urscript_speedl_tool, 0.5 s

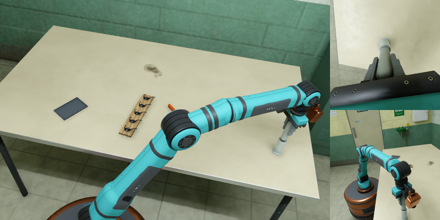R 615 1039 944, 0 100 1, -27 -1 96, 30. Base. Camera 1199, 4 71 71, 100 -5 0

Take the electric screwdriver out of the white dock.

speedl(in_tool([-0.001, 0.004, -0.137, 0.00, 0.00, 0.00]), a=5)
rq_move(252)
set_base([0.000, 0.000, 0.000])
